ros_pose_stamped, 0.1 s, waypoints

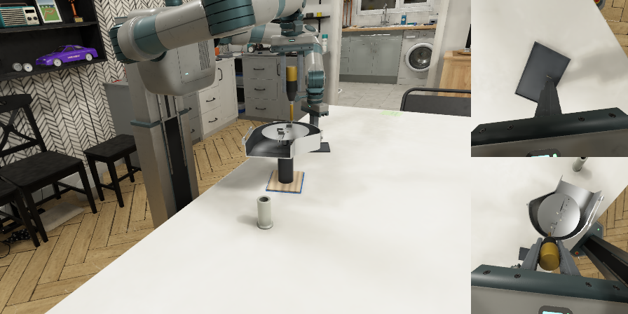R 489 43 318, 0 0 -100, -89 -46 0, 36. L 467 319 31, 0 0 -100, -84 54 0, 0. Base. Camera 925 -927 563, -52 74 -42, 83 55 -8
right_pose: {position: {x: 0.4892, y: 0.0425, z: 0.3182}, orientation: {x: -0.855, y: 0.518, z: 0.003, w: 0.001}}
right_gripper: {position: 0.0362}
left_pose: {position: {x: 0.4674, y: 0.3194, z: 0.0310}, orientation: {x: 0.478, y: -0.878, z: -0.001, w: 0.002}}
left_gripper: {position: 0.0000}
base: {forward: 0.0000, left: 0.0000, turn_left: 0.000}

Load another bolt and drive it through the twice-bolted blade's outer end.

right_pose: {position: {x: 0.4871, y: 0.0429, z: 0.3166}, orientation: {x: -0.857, y: 0.515, z: 0.004, w: 0.001}}
right_gripper: {position: 0.0262}
left_pose: {position: {x: 0.4650, y: 0.3145, z: 0.0210}, orientation: {x: 0.473, y: -0.881, z: 0.000, w: 0.002}}
left_gripper: {position: 0.0004}
base: {forward: 0.0000, left: -0.0001, turn_left: -0.001}
